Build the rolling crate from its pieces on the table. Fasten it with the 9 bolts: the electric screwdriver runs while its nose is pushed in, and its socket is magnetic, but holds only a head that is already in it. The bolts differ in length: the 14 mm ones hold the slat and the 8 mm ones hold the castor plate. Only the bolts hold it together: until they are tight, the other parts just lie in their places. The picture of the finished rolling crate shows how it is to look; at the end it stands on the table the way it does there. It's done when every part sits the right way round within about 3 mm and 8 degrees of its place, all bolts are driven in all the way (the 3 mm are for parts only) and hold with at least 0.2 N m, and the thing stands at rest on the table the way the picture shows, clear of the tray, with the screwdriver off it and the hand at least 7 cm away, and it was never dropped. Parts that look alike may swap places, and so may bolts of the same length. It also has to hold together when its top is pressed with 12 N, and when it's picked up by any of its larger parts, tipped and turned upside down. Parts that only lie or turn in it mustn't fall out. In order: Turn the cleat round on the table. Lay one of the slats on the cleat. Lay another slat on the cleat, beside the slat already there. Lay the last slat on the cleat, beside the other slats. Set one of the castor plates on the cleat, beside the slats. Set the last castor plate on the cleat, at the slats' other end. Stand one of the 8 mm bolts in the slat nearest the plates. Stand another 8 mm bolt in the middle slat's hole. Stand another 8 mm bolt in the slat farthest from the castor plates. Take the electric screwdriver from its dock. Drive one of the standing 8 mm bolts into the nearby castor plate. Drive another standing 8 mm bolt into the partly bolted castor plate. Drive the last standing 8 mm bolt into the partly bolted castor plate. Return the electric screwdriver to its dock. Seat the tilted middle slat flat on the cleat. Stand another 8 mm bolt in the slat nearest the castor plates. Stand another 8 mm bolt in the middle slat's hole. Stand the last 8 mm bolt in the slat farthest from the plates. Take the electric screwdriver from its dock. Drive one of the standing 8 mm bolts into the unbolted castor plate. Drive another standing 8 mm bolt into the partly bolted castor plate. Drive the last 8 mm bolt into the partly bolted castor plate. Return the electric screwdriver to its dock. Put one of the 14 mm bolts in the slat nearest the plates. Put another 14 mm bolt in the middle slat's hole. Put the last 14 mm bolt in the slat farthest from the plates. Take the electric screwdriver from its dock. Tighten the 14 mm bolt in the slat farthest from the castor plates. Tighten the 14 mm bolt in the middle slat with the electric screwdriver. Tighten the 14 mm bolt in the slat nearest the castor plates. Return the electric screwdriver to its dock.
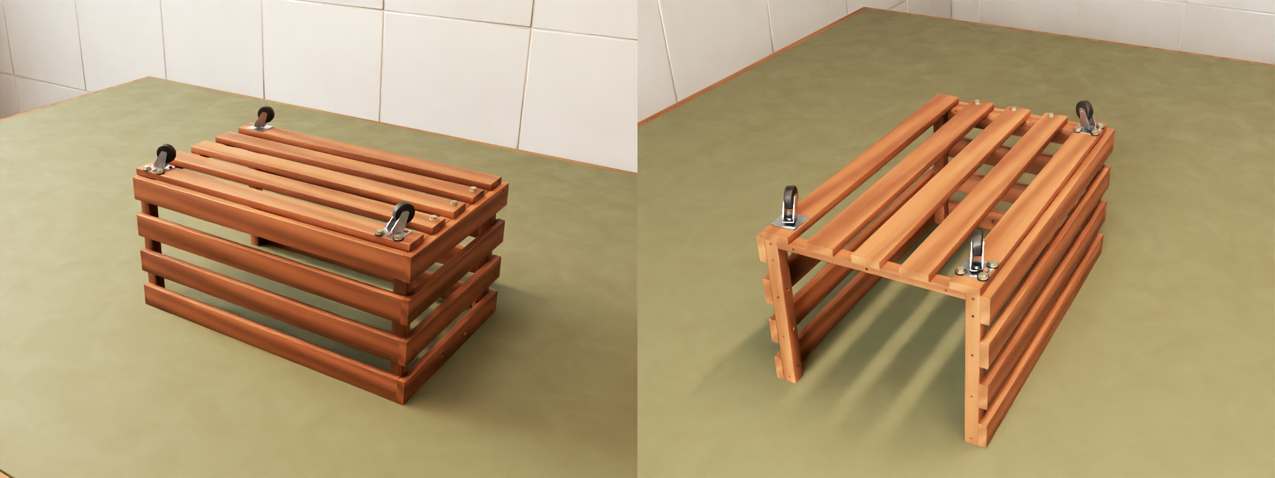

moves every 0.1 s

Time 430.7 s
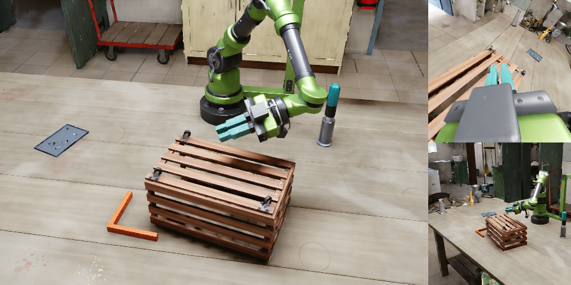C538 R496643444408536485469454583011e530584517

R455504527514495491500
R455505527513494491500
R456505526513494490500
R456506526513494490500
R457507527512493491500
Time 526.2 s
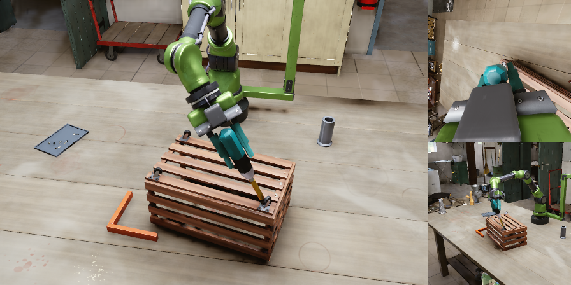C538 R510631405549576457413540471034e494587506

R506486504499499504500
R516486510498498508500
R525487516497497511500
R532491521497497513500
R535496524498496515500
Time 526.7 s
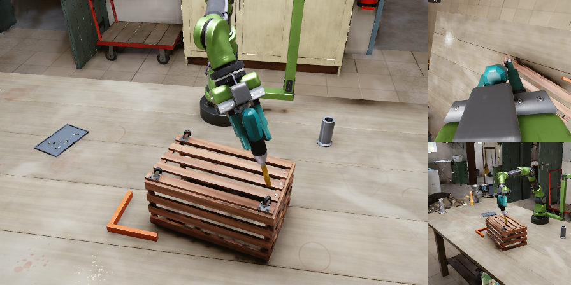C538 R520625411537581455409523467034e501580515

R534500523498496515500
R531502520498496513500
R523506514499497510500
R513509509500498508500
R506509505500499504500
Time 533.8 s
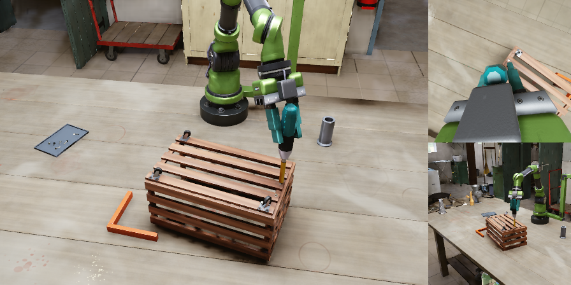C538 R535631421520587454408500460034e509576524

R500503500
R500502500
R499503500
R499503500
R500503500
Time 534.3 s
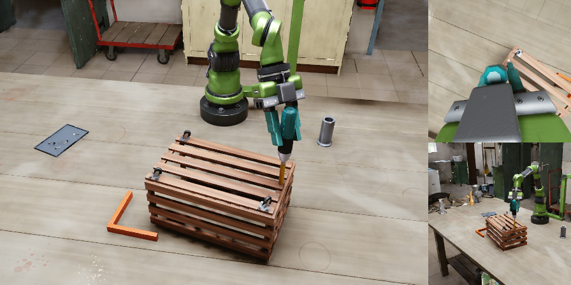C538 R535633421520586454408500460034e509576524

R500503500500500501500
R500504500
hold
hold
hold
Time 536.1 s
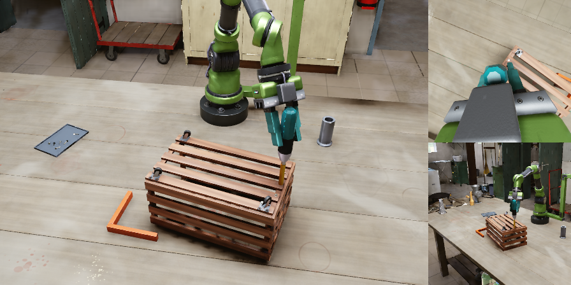C538 R535633421520586454408500460034e509576524

hold
hold
hold
R500502500
R500498501
R499495501
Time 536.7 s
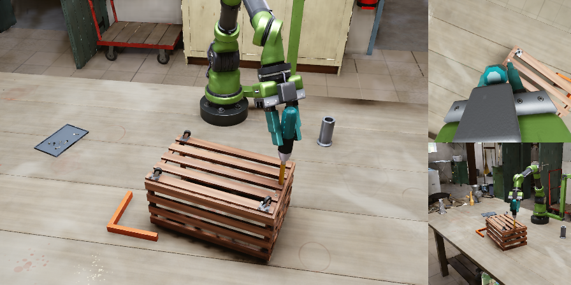C538 R535633422520587454408500460034e509576524

R499492500
R499489500
R499489500
R498487498500501500500
R496484494500503500500
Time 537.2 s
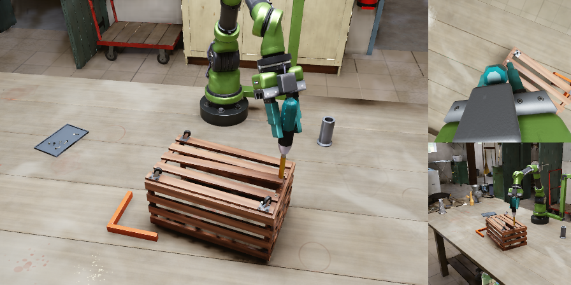C538 R534627421520587454408500461034e509576524

R491482488500506501500
R486481481500508501500
R479482473500511500500
R473486467500513500500
R476496468499513499500
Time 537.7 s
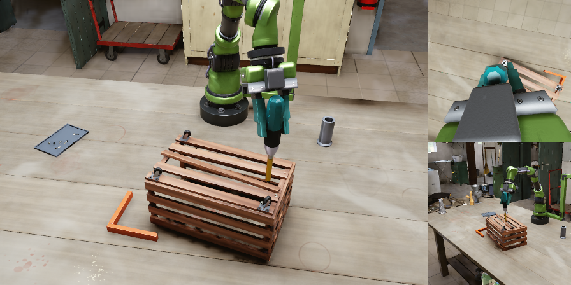C538 R524618407510587452402500480034e510582512

R481511475499511499500
R489520485499508500500
R497521495
R502517500
R502511501
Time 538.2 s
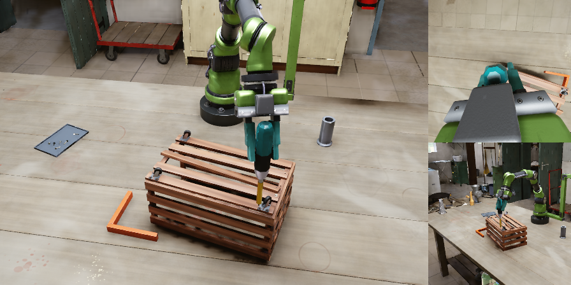C538 R520628402505587450401500490034e511586507

R501505501
hold
hold
hold
hold
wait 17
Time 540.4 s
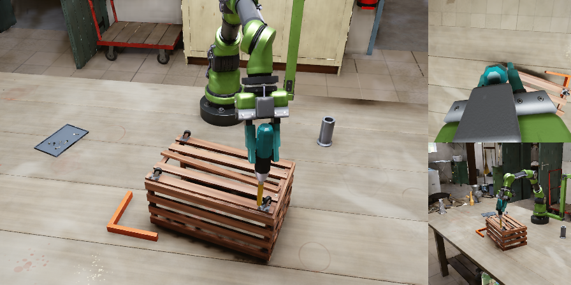C538 R520629402505587450401500490034e511585508

hold
hold
hold
hold
hold
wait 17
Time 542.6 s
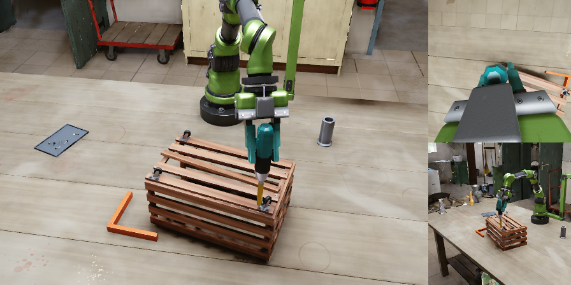C538 R520629402505587450401500490034e511585508

hold
hold
hold
hold
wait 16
R501500501
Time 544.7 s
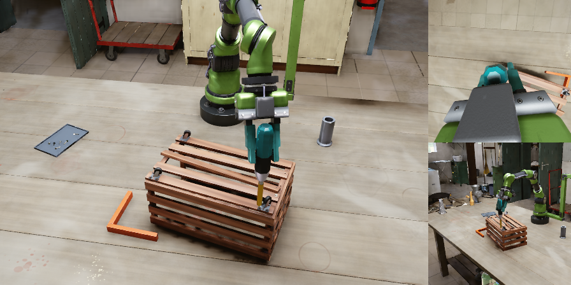C538 R520629402505587450401500490034e511585508

hold
R501501500
R501501500
R501502500
R500502501
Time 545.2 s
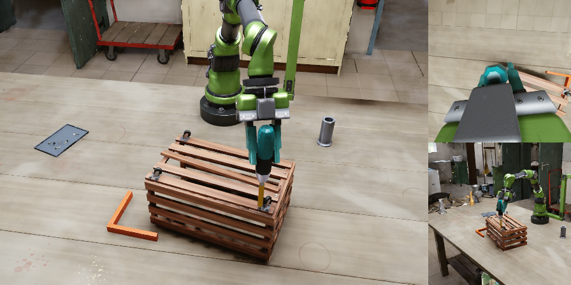C538 R521630402505586450401500490034e511585508

hold
R499501500
R500501500
R500501500
R500500500
hold
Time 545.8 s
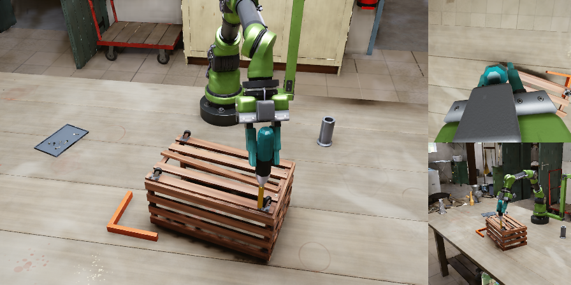C538 R521631402505586450401500489034e511585508

hold
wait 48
R500501500
R500503500
R500504500
R500506500
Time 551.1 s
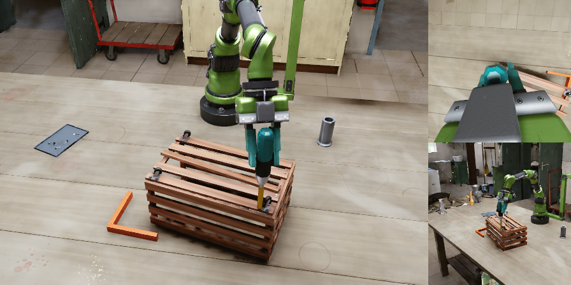C538 R521632402505586450401500489034e511585508

hold
hold
R500505499
R500506499
hold
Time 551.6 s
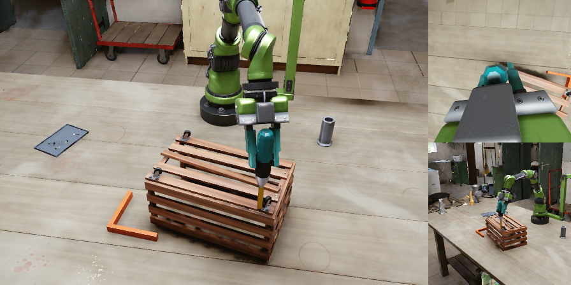C538 R521632402505586450401500489034e511585508

R500506500
hold
hold
R500506499
hold
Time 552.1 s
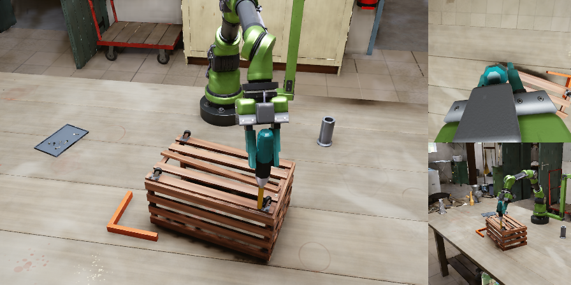C538 R521633402505586450401500489034e511585508

R500506499
hold
R500507500
hold
hold
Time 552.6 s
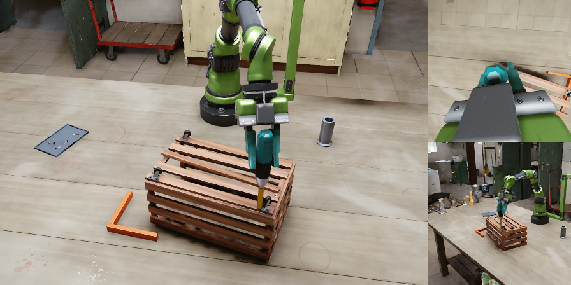C538 R521633402506586450401500489034e511585509

hold
hold
R500507499
hold
hold
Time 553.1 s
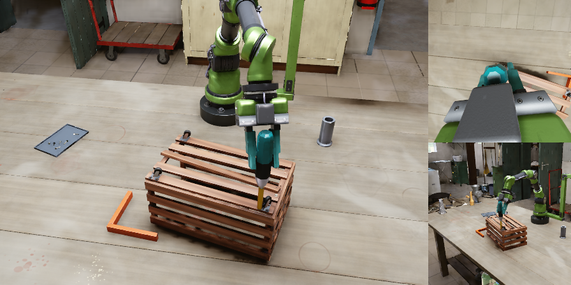C538 R521633402505586450401500489034e511585508

hold
hold
R500507500
hold
hold
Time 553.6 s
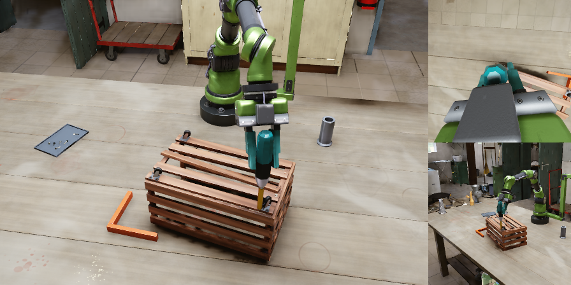C538 R521633402506586450401500489034e511585509

hold
hold
hold
hold
hold
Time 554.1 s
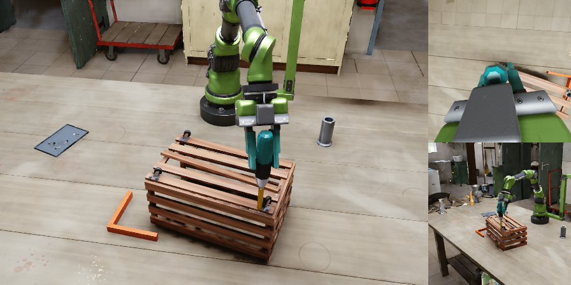C538 R521633402506586450401500489034e511585509

R500507499
hold
hold
hold
hold
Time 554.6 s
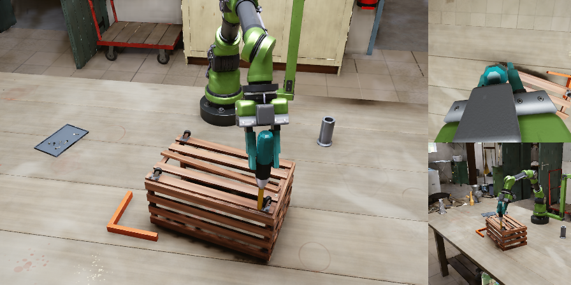C538 R521633402505586450401500489034e511585508

hold
Re495500499
hold
R500506499500500499500
hold
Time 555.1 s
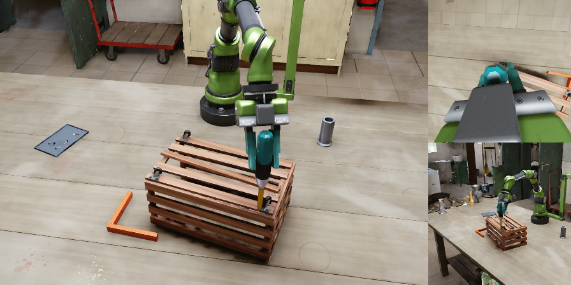C538 R521633402506586450401500489034e509585508

hold
R500503500
R500501500
R500500499
R500499499
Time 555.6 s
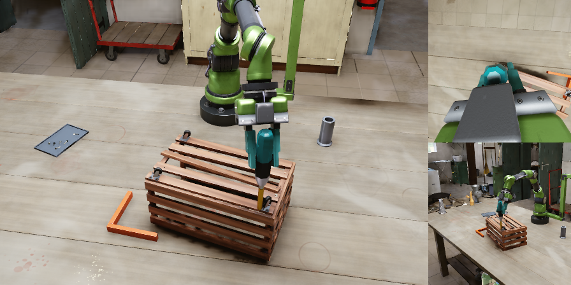C538 R521632402506586450401501489034e509585508

R495501499501500495500
R488502498501500489500
R485503498501500486500
R485504498501500485500
R485505498501501485500
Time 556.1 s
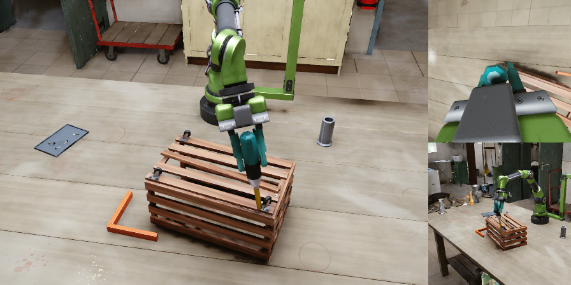C538 R515633401521585452402518489034e501586507

R486506499502501485500
R489506499501500487500
R492505500501500490500
R497501500501500495500
R501498500
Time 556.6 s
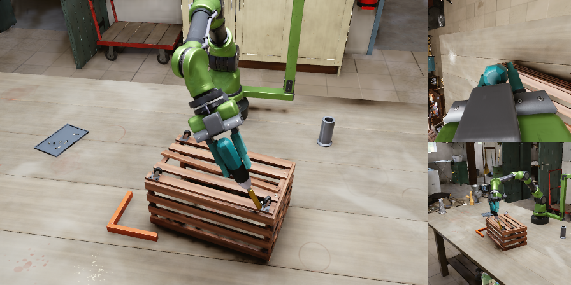C538 R508635401540579453409541490034e493588505

R502495500
R502492500
R501493500500500499500
hold
hold
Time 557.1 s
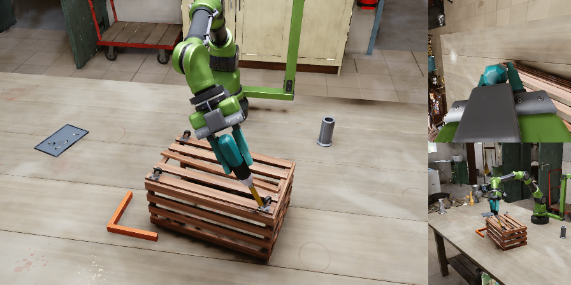C538 R509633401541579454409541491034e493588505

hold
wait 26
R499495500
R499490501
R501487502499499502500
R506486503498497504500
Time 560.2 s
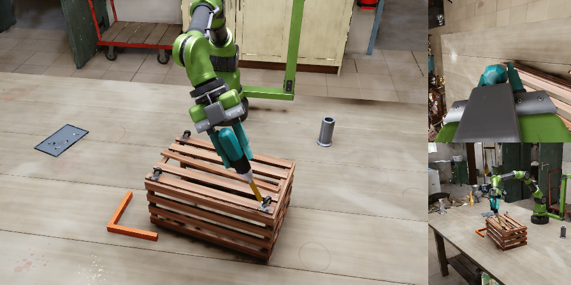C538 R509628401539579454409539489034e494588505

R511485505498496507500
R517485508497495509500
R523486510497493511500
R527489512497493512500
R528493512497493512500
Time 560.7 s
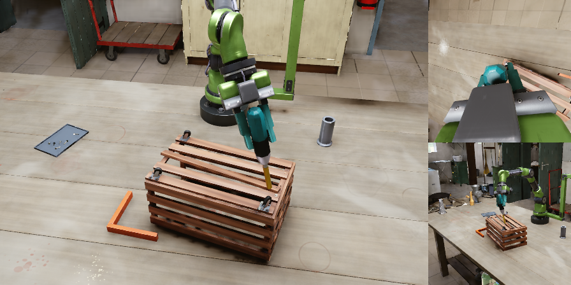C538 R521622407528583453405519477034e501583510

R527498512498492512500
R524504511499493511500
R519510509498494510500
R511514506498495507500
R505515503500497504500
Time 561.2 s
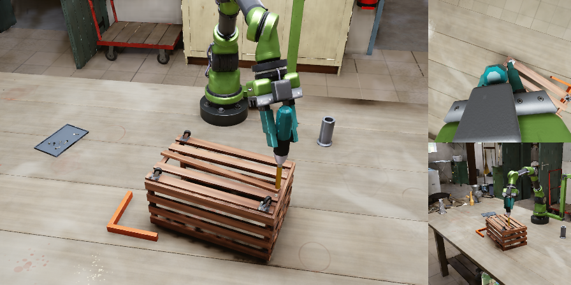C538 R531626411519586453406502466034e507580515

R501511502
R500507501
hold
hold
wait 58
R500502501
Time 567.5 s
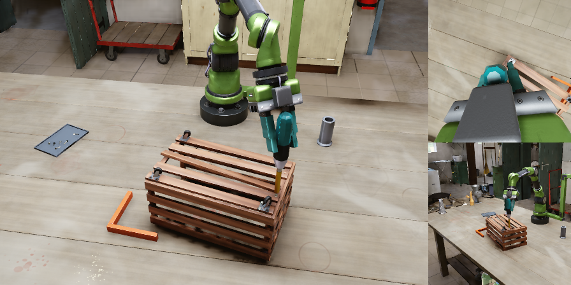C538 R531629412518587453406501465034e507580515

R499504501
R499504500
R500504500
R500503500
R500502500
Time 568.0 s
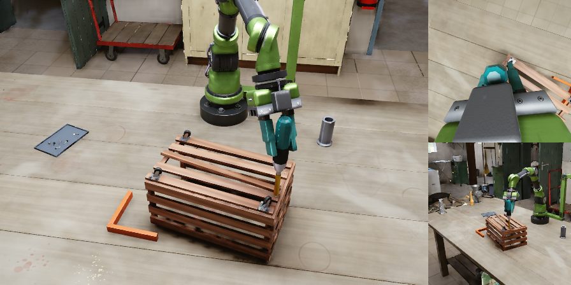C538 R531632412518587453406501465034e507580515

R500502501
R500503501
R500504501
R500506500
R500506500
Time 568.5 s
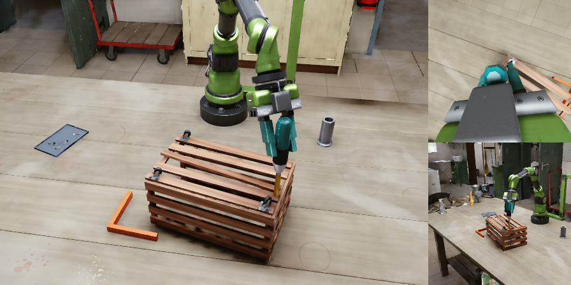C538 R531632412518586453406500465034e507580516

R500506500
R500506500500500500500
hold
hold
hold
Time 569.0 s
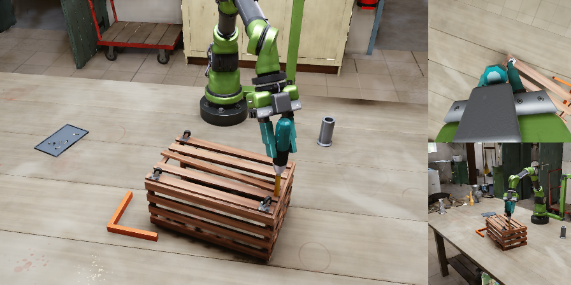C538 R531633412518586453407501465034e507580516

hold
hold
hold
hold
hold
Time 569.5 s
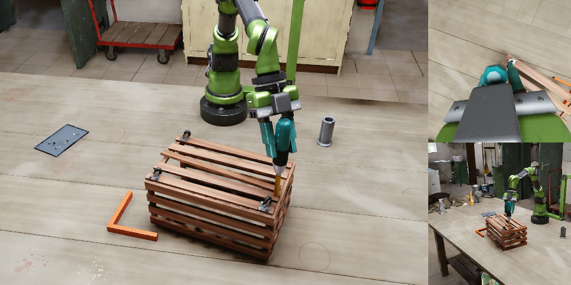C538 R531633412518586453407501464034e507580516

hold
hold
hold
hold
hold
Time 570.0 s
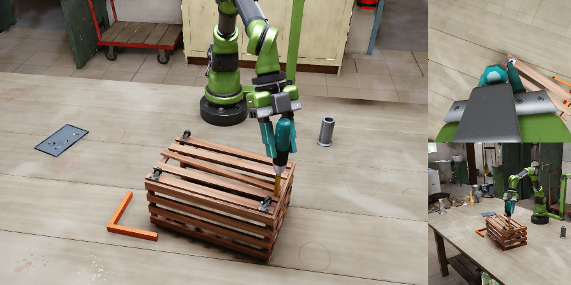C538 R531633412518586453407501465034e507580516

hold
hold
hold
hold
hold
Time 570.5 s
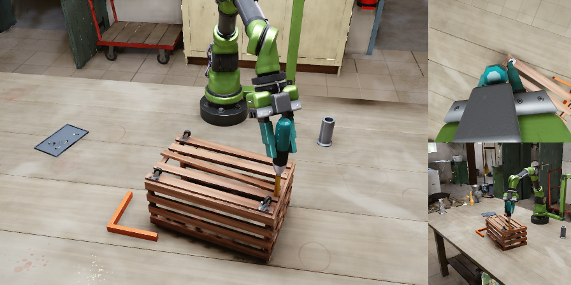C538 R531633412518586453407501465034e507580516

R500503500
R500501500
R500498500
R500495500
R500491500
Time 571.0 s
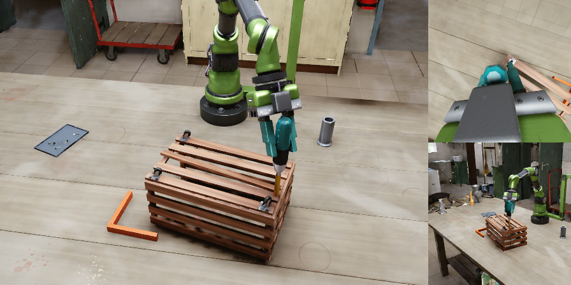C538 R531632412518586453406500465034e507580516

R500489500
R500488500
R499483499
R498478498500501500500
R494475489500502500500
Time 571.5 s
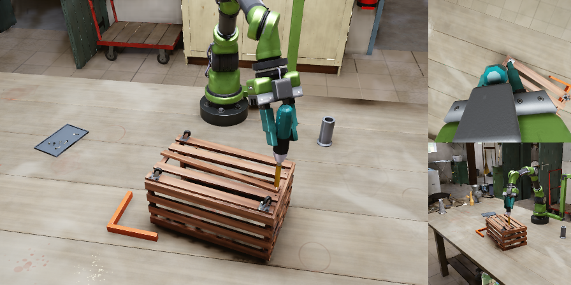C538 R530624412518586453406500465034e507580515

R490474479500503500500
R488491476500503500500
R489512476499503500500
R492522484
R496522494499501500500
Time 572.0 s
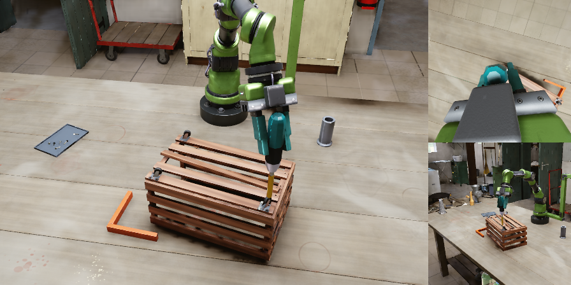C538 R525624400515587452405500470034e507588504

R499517500
R500510501
R501504500
hold
hold
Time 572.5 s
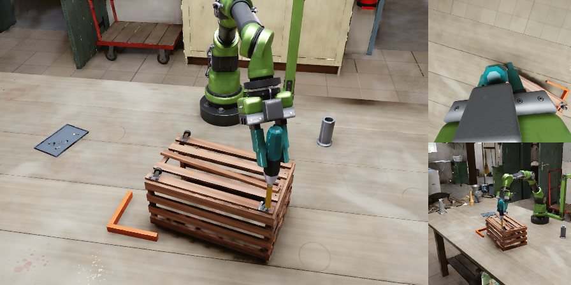C538 R525629400515586452404500470034e507587505

hold
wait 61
R499500501
R499501501
R500501501
R500501501
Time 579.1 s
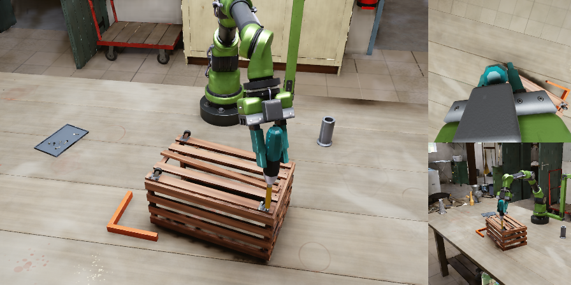C538 R525630400515586452404500470034e507587505

R500501500
R500501500
R500502500
hold
R500501500
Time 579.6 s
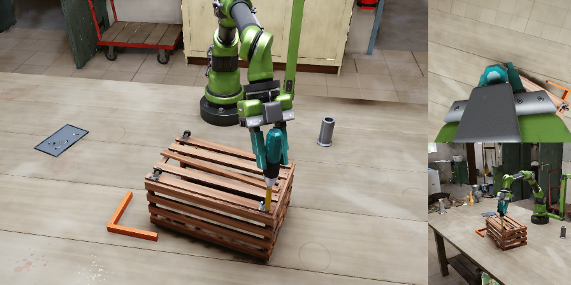C538 R525631400515586452404500470034e507587505

hold
hold
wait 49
R500501500
R500503500
R500503500
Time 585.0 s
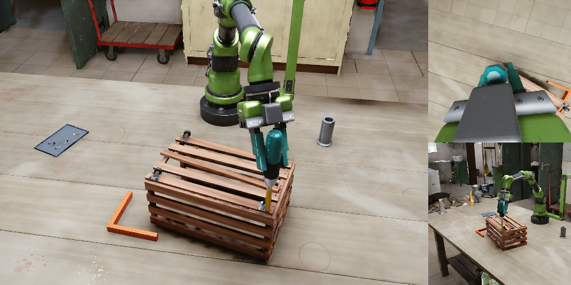C538 R525632400515586452404500470034e507587505

R500504500
R500505500
R500505500
R500506500
hold
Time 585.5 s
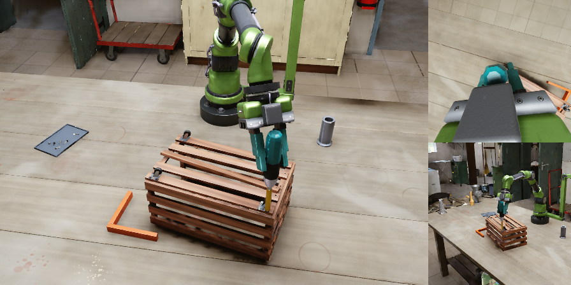C538 R525632400515586451405500470034e507587506

hold
R500506500
hold
R500507499
hold
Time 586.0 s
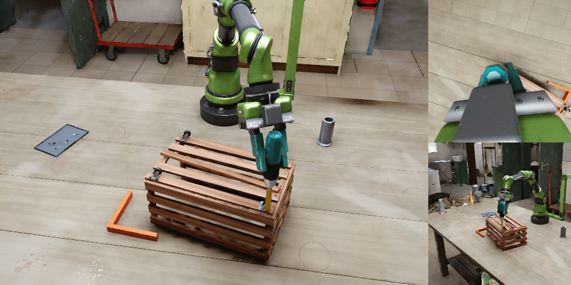C538 R525632400515586451404500470034e507587506

hold
R500507500
hold
hold
R500507499
